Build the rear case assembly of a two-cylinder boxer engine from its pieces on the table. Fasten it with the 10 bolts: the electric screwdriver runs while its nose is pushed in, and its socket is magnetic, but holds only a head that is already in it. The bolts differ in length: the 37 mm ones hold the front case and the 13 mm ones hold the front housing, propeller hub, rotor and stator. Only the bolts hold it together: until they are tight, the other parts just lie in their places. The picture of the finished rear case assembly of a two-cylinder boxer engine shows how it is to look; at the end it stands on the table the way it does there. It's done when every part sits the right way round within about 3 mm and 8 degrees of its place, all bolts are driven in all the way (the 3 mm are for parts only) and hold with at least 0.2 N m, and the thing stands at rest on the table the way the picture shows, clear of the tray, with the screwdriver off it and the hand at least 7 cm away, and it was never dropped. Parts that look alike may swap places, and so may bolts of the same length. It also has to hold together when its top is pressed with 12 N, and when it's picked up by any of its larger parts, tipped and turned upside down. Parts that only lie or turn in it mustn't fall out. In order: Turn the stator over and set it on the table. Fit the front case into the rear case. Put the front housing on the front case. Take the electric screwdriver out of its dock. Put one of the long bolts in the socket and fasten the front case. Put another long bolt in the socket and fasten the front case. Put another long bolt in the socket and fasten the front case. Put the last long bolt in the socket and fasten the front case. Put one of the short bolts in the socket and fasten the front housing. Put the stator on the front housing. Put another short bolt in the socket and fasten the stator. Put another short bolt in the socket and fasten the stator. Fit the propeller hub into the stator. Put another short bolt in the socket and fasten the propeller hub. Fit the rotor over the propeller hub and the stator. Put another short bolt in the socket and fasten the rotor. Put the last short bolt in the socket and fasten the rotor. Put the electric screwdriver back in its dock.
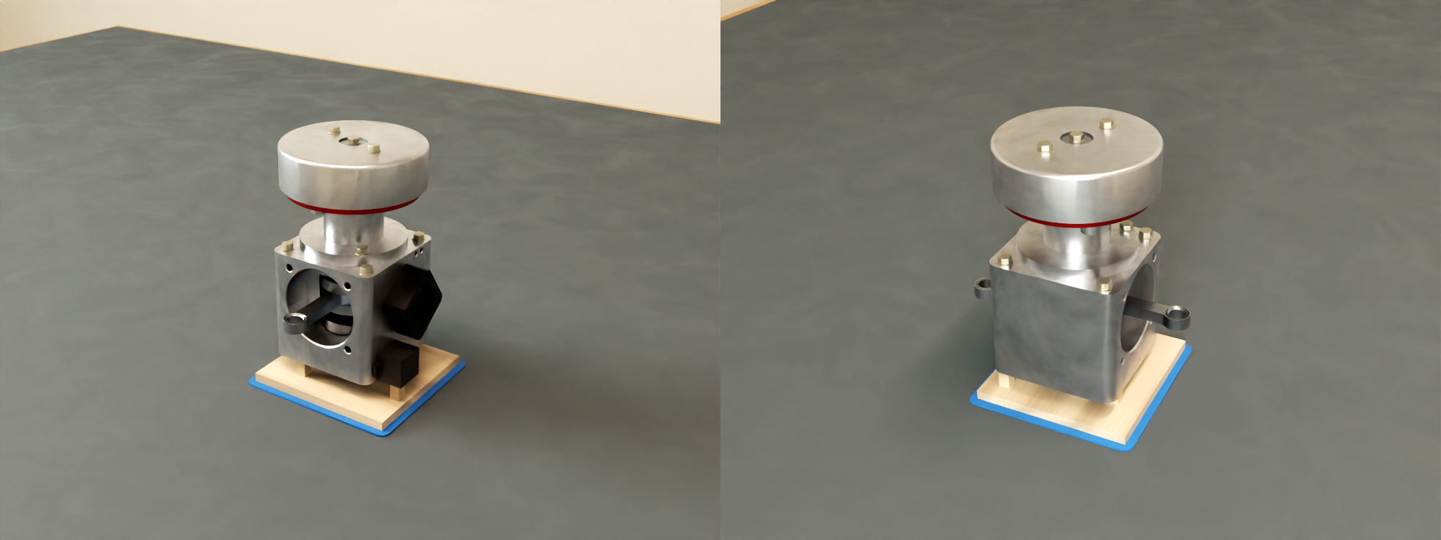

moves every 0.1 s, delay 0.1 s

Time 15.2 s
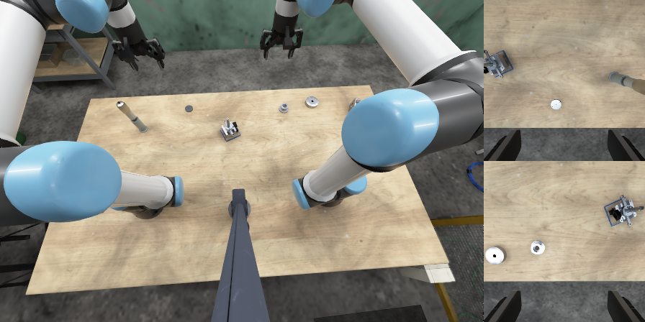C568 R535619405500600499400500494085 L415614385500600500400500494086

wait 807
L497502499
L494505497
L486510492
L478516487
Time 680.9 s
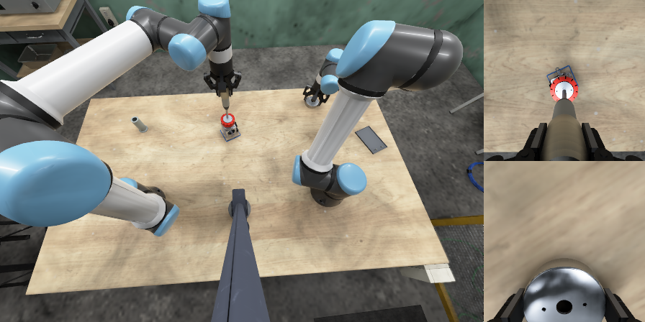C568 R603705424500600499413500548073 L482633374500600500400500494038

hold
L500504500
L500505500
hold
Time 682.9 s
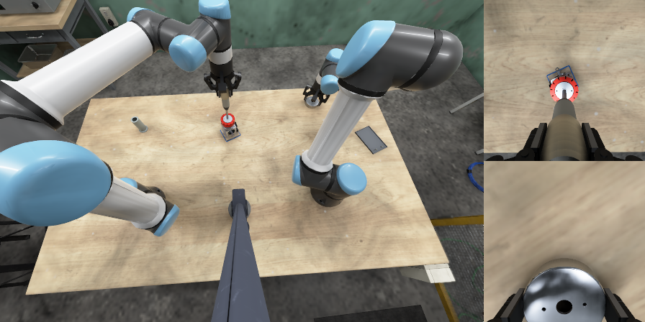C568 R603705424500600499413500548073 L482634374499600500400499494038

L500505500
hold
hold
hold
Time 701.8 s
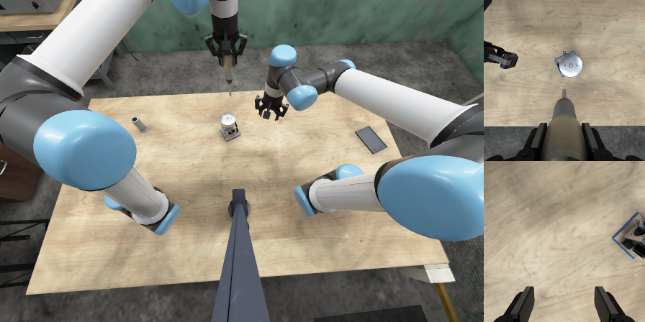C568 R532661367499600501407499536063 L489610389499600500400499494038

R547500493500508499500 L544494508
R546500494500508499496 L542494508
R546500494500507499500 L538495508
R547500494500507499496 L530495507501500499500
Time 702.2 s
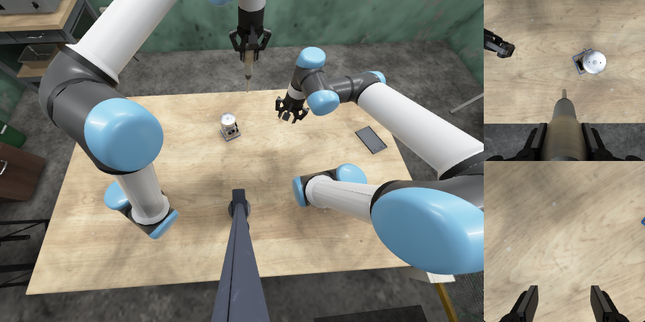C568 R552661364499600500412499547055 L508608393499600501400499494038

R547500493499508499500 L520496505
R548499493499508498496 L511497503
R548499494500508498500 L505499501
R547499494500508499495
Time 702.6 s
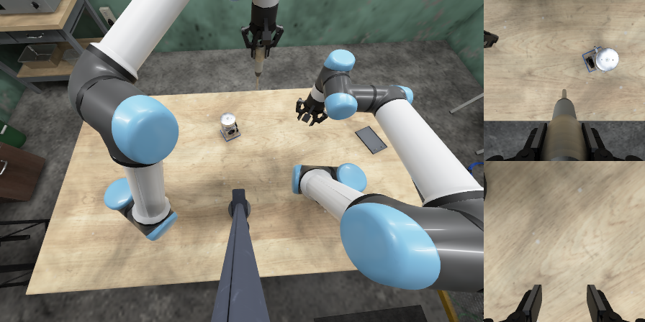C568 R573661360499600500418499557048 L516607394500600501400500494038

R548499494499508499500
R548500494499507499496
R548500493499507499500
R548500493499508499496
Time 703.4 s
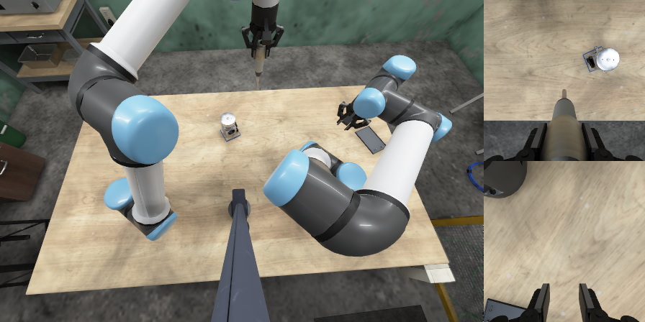C568 R614661355498600501433498574031 L516607394500600501400500494038

R544509494499507499500
R542516494499507499496
R539522494500508499500
R538526494500508499495
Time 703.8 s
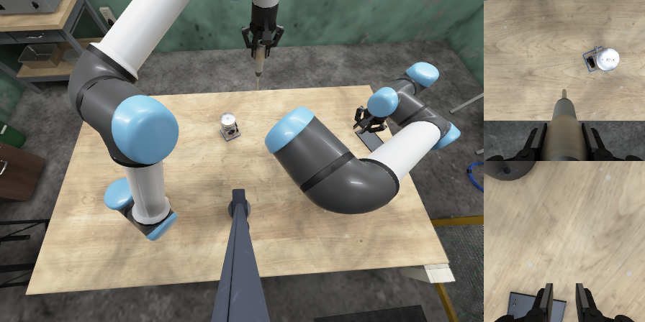C568 R632666352498600500442499581024 L516607394500600501400500494038

R539528494500508498500
R540529494500507498496
R539529494500507499500
R537527495500508499496
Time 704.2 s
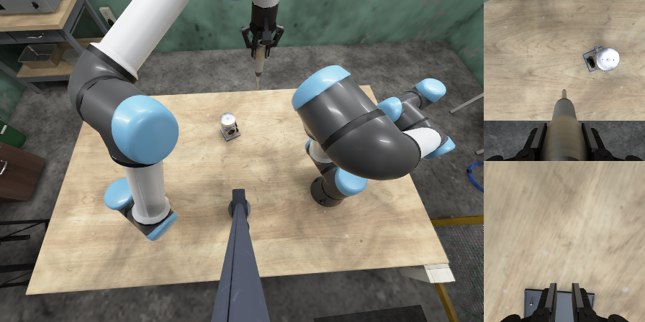C568 R649678350498600501451499587016 L516607394500600501400500494038

R537527495500508499500 L500499500500500501500
R536527495500507498497
R534525495500507498500
R529520496500506499500
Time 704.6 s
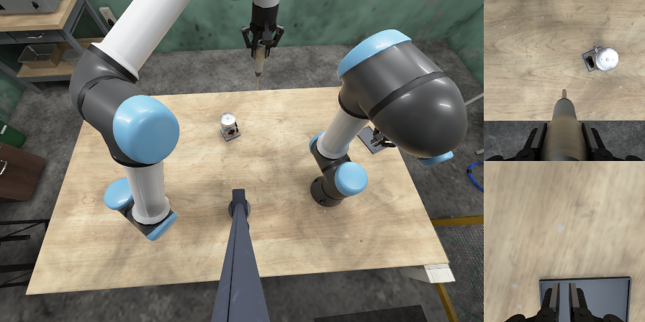C568 R665690347498600501462499592010 L516607394499600501400500494038

R520514497500504499500
R511508498
R505503499
R502501500
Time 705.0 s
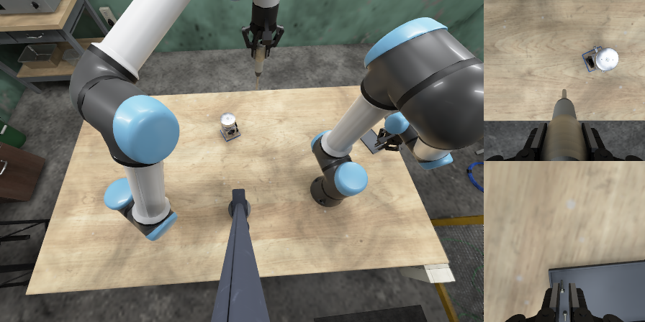C568 R672695346499600501466499594010 L516607394499600501400500494038

hold
hold
hold
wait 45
R500503500
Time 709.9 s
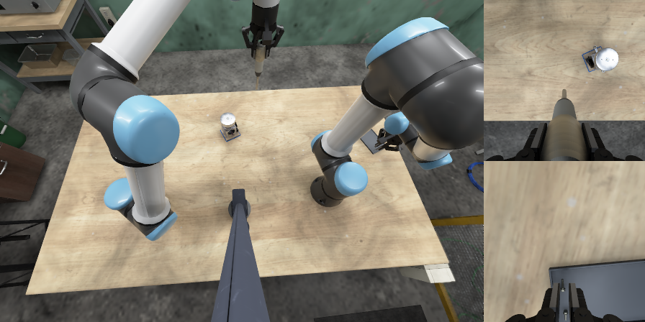C568 R672695346499600501466499594010 L516607394499600501400500494038

R500507500
R500510500
R500512501
R500510501
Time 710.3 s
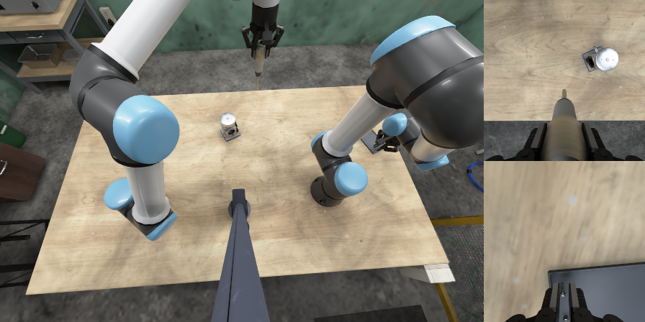C568 R672699346499600501466499594010 L516607394499600501400500494038

R500506500
R500503500
R500502500
R500503500
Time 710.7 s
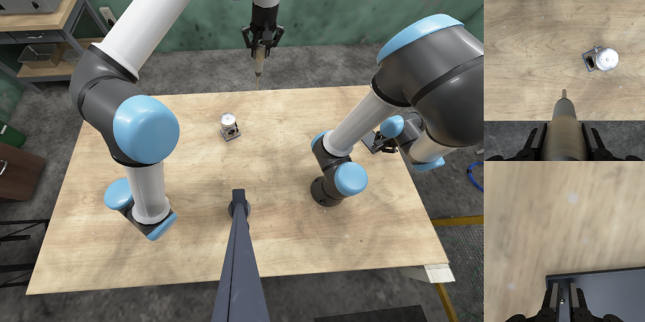C568 R672701346499600501466499594010 L516607394499600501400500494038

R500503500
R500503500
hold
R500502501
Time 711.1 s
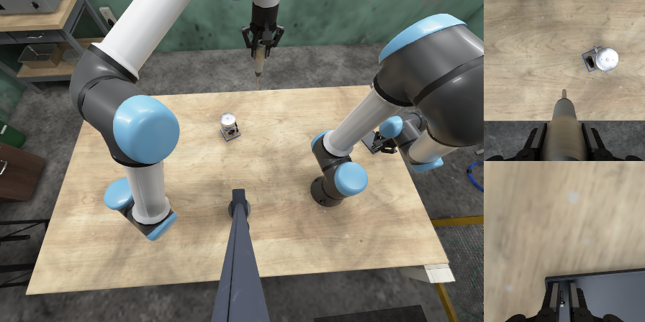C568 R672702346500600501466499594010 L516607394499600501400500494038

R500502502
hold
hold
hold
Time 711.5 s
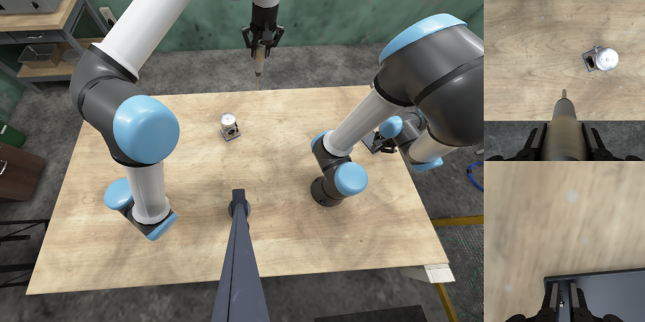C568 R672702347500600500466500594010 L516607394499600501400500494038

hold
hold
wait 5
R500500501
hold
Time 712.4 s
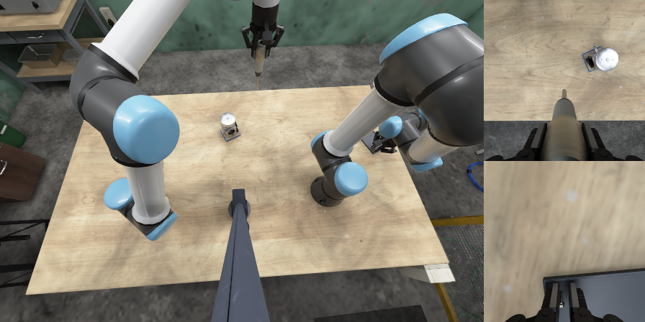C568 R672703347500600501466499594010 L516607394499600501400500494038

hold
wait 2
R500500500500501500490
hold
hold
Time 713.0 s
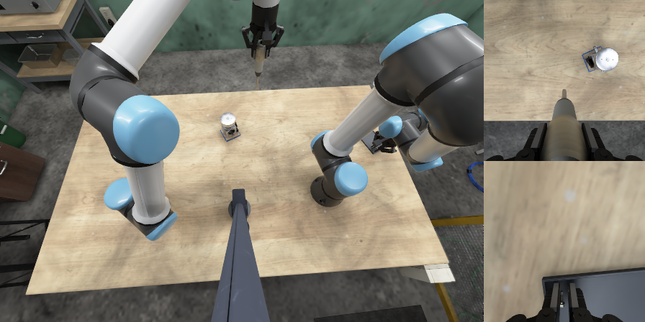C568 R672703347500600501467499594002 L516607394499600501400500494038

hold
hold
hold
hold
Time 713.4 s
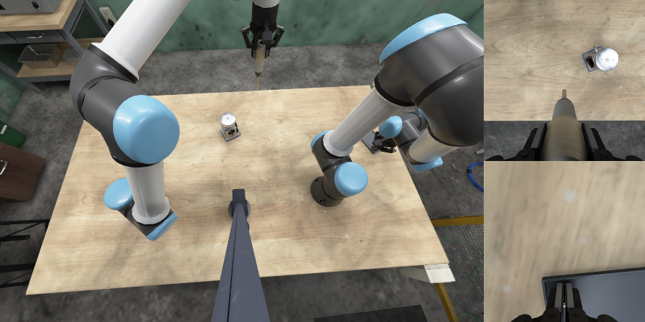C568 R672703347499600501467499594002 L516607394499600501400500494038

hold
hold
hold
hold
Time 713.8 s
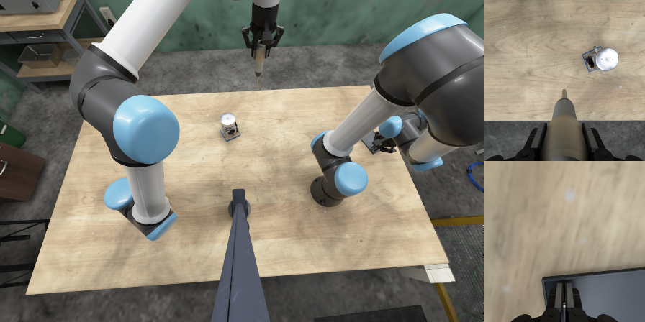C568 R672703347499600501467499594002 L516607394499600501400500494038

hold
hold
hold
hold
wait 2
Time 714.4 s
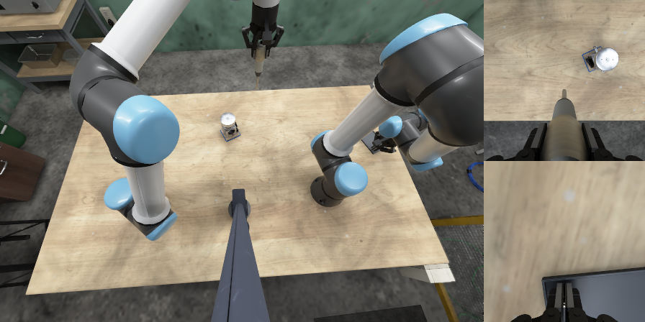C568 R672703347499600501467499594002 L516607394499600501400500494038

hold
hold
hold
hold
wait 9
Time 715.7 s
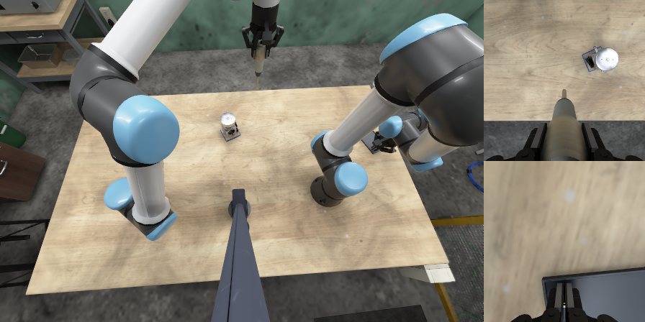C568 R672703347499600501467499594002 L516607394499600501400500494038

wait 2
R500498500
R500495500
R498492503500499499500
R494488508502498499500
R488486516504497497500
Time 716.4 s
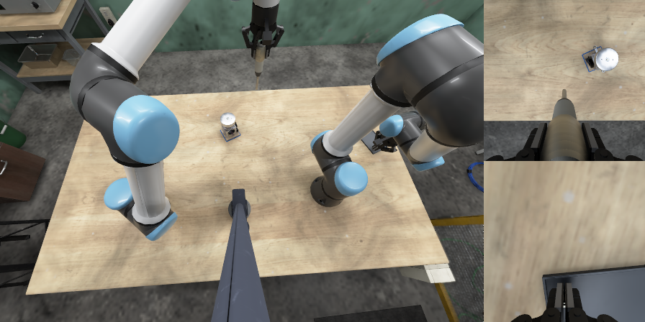C568 R672701348500600501466499594002 L516607394499600501400499494038

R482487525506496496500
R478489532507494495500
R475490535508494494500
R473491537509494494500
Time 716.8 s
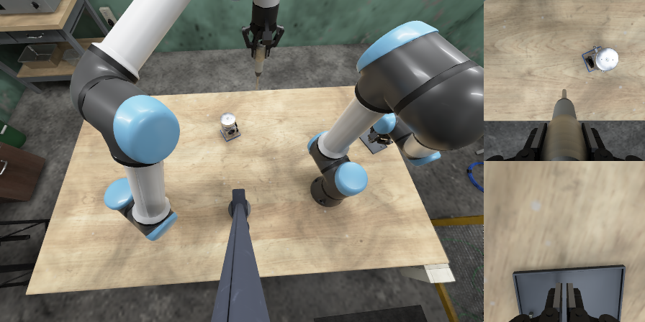C568 R665695358506599508460495592004 L516607394499600501400499494038

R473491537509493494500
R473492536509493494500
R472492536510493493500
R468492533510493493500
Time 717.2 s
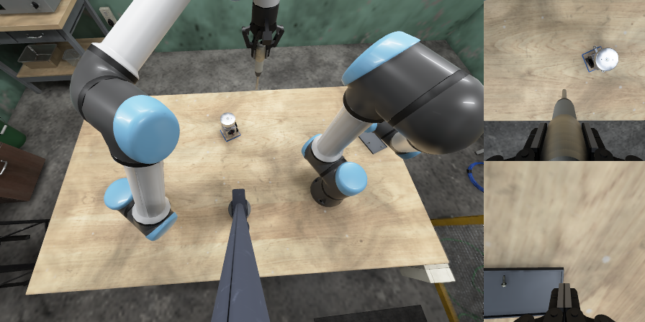C568 R653691374514597521451488586000 L516607394499600501400499494038

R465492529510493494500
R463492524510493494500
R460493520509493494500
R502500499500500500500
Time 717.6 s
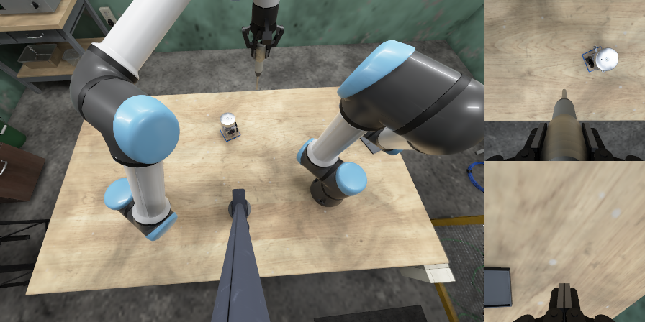C568 R638687386521591536441483579000 L516607394499600501400499494038

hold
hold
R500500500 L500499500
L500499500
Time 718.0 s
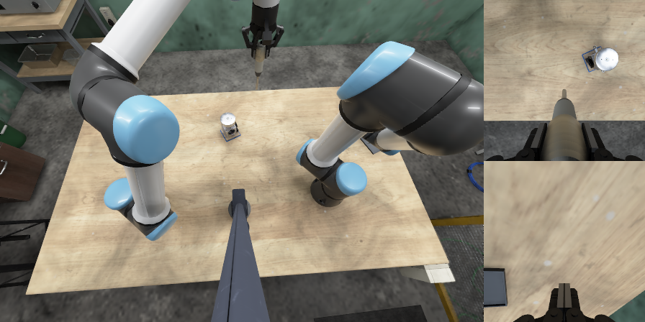C568 R639687386521591536441483579000 L516607394500600501400500494038

hold
hold
L500499500
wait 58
R503500497499501501500
R506501493498502502514
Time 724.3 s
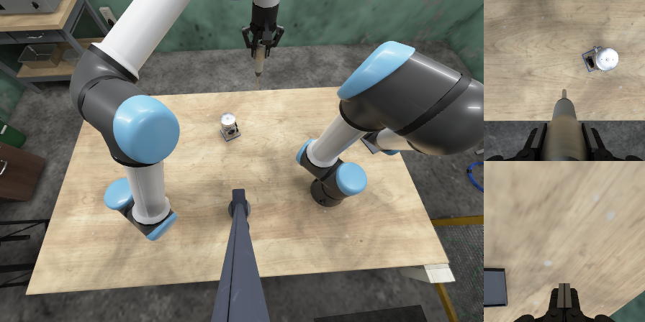C568 R639688386521591536441483579000 L516607394499600501400500494038

R512504487496503504506
R519506479493505505500
R525507472491507507503
R529508467489509508506
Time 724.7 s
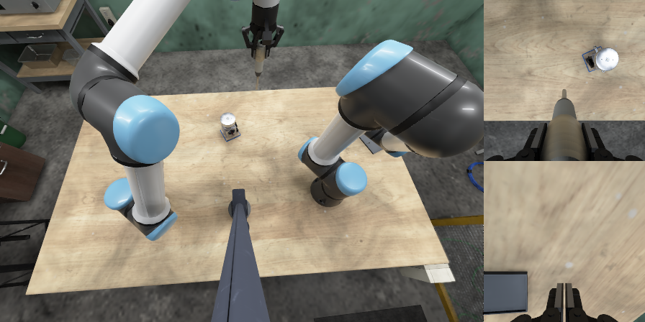C568 R645689379517595527447485583002 L516607394500600501400500494038

R530508466489509508500
R530508466489509509503
R529508468489508508500
R526507472490507507500
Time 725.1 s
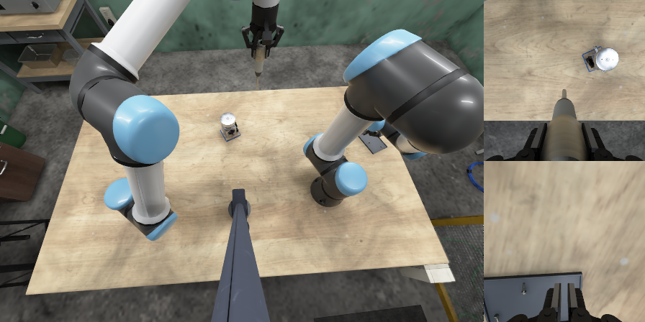C568 R658693364506599511460492591007 L516607394500600501400500494038

R521505478492506506500
R514503485494504503500
R507502492496502501500
hold
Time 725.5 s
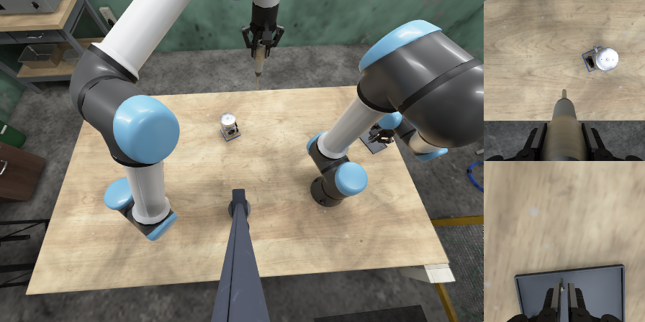C568 R666695356499600501467499594007 L516607394499600501400500494038

hold
hold
hold
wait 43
R500500500500500500505
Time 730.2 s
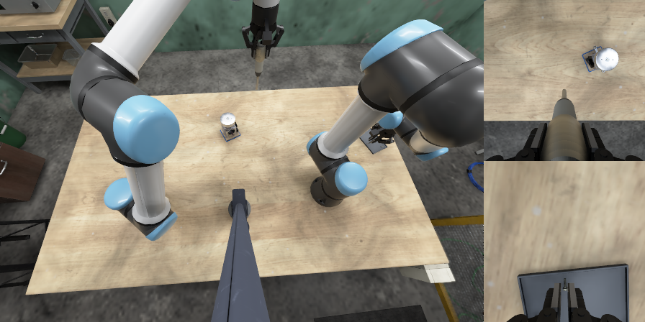C568 R667695355499600500468500595007 L516607394499600501400500494037

R501502501
R503505501
R505509502500499500500
R506512503
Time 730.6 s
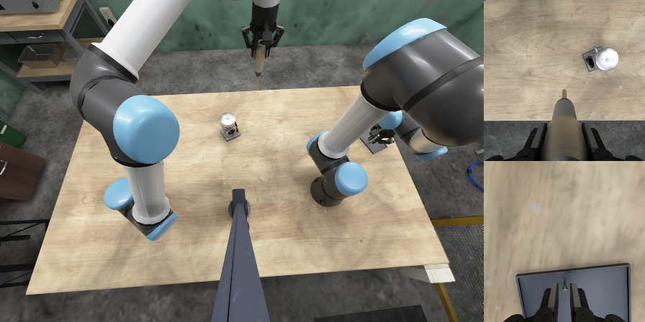C568 R667697356499600500467500595012 L516607394499600501400500494037

R504511502500499500500
R502507501
R500505500
R500505500
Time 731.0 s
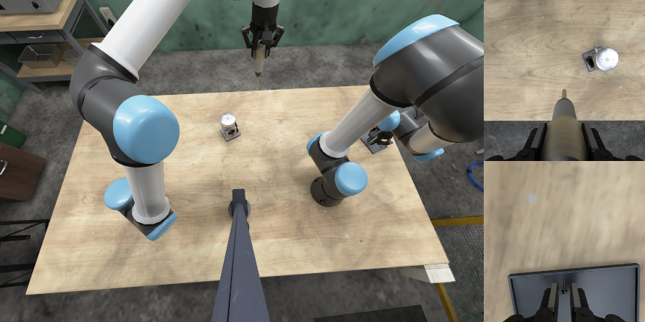C568 R669701357499600500466500594012 L516607394499600501400500494037

R500504500
R500503499
hold
hold
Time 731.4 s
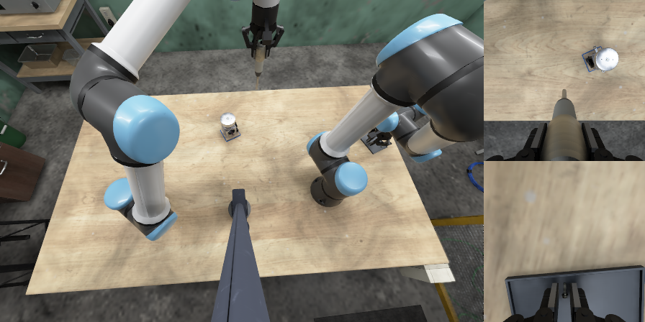C568 R669703356499600500466500594012 L516607394499600501400499494037

R500500501500500500495
hold
R500500500500500500497
hold
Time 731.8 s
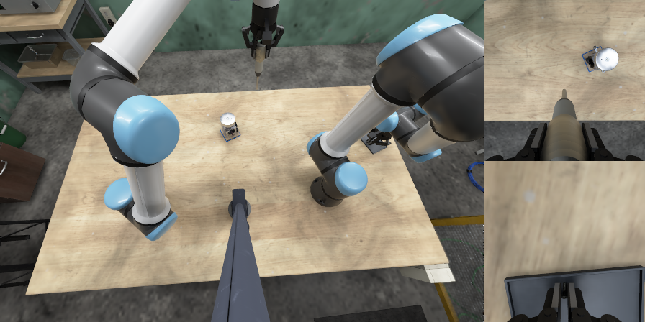C568 R669703356499600500466500594006 L516607394499600501400500494037

hold
R501498500
R502496500
R504497501
R505500502
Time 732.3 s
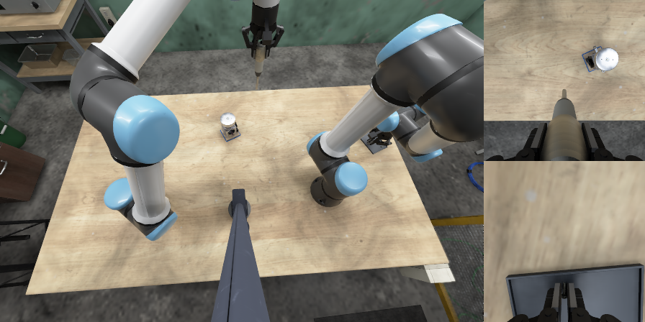C568 R669702356499600500466500594006 L516607394499600501400499494037

R504502502
R502502501
R501502500
R501501500500500500505
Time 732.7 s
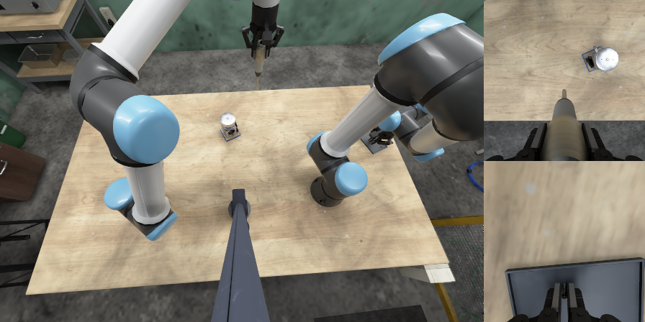C568 R671702357499600500466500594006 L516607394499600501400500494037

hold
hold
hold
hold
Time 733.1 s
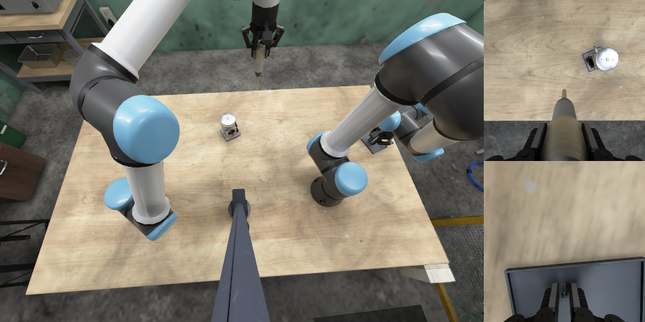C568 R671702357499600500466500594011 L516607394499600501400500494037

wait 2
R499498500
R499494500500500500503
R498489500500500500503
R496486499500500500503
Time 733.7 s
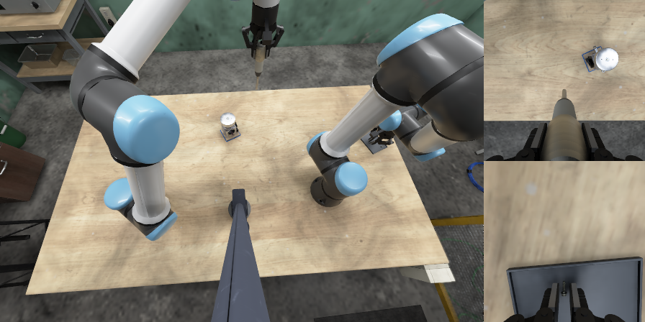C568 R671701357499600500466500594015 L516607394499600501400499494037

R495487498500500500495
R495490498
R497495499
R499498499
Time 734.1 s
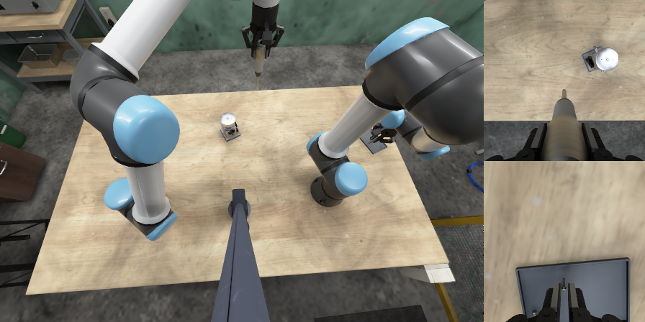C568 R669695356500600500466500594008 L516607394499600501400499494037

hold
R500500500
hold
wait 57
R500504500
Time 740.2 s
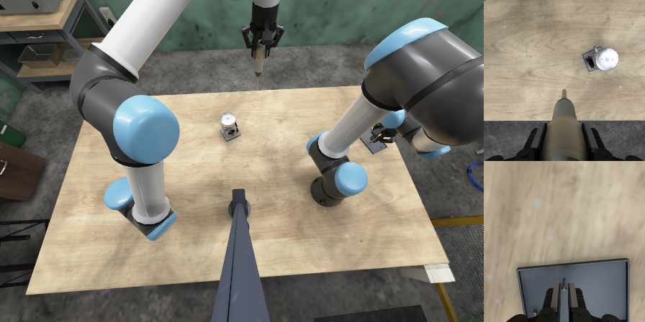C568 R669695356499600500466500594008 L516607394499600501400500494037

R500508500500501500500
R500512499
R501514499500501500500
R501512500
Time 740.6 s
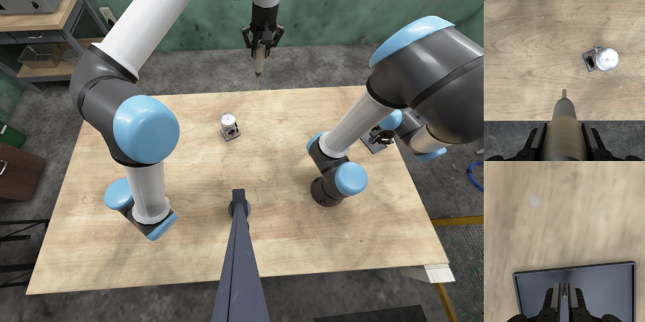C568 R669699356499600500467500594008 L516607394499600501400500494037

R500508500
R500504500
R500503500
hold
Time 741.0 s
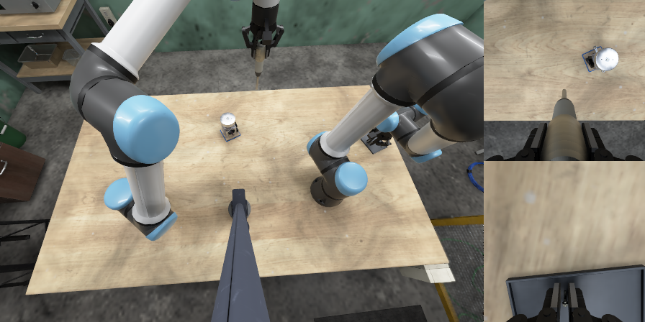C568 R669703356499600499468500595008 L516607394499600501400500494037

hold
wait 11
R500499500
hold
hold
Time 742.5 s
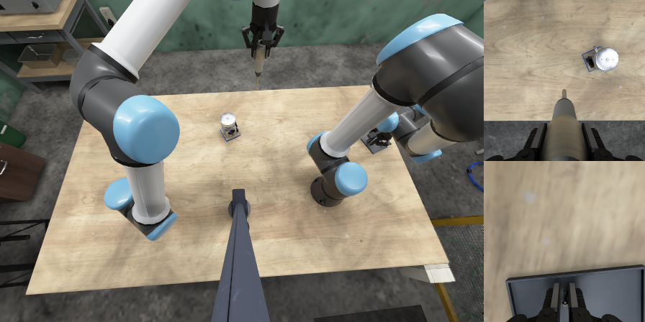C568 R669702356499600500468500595008 L516607394499600501400500494037

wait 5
R500500500500501500492
hold
hold
hold
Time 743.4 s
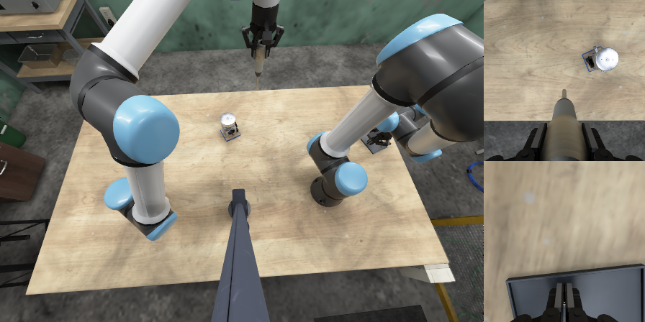C568 R669702356499600500468500595002 L516607394499600501400500494037

hold
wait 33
R500500500500500500514
R500500500500500500503
hold
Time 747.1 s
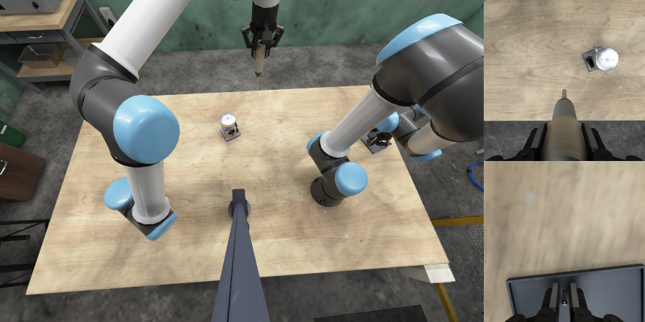C568 R669702356499600500468500595021 L516607394499600501400500494037

hold
hold
R499501500
hold
hold
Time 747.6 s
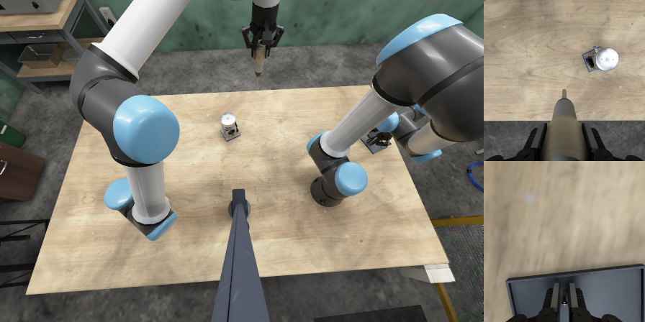C568 R669703356499600500468500595008 L516607394499600501400500494037

hold
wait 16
R500500500500500500495
hold
hold
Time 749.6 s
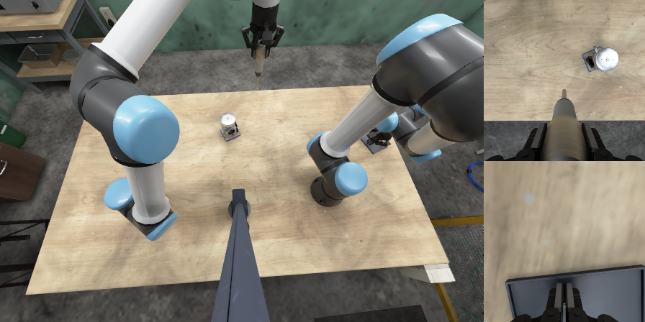C568 R669703356499600500468500595002 L516607394499600501400500494037

R500501500
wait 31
R500499500
R500496500
R498492503501499499500
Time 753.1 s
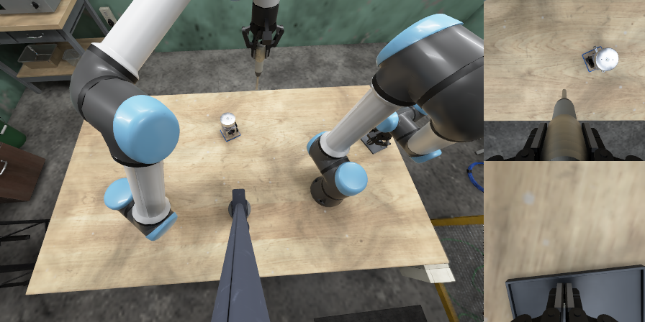C568 R669702356499600500468500595002 L516607394499600501400499494037

R493488508502498498500
R488486515504497497500
R482487524506495496500
R476488532508494495500
